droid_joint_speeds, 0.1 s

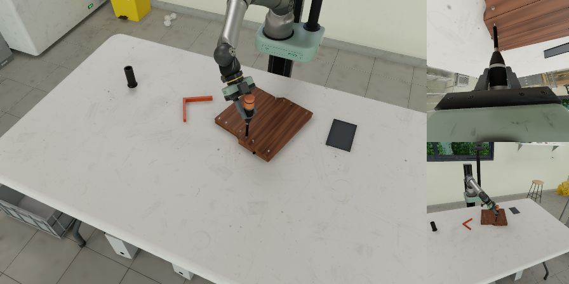R joints 15 54 34 55 10 53 -64, 789 121 933, 33 57 -75, -87 50 0, 36. Torso joints 400. Base. Camera 1634 403 1849, -56 -29 -77, -42 91 -3

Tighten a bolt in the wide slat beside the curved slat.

[0.00, 0.00, 0.00, 0.03, 0.00, -0.03, 0.00, 0.76, 0.000, 0.000, 0.000, 0.00]
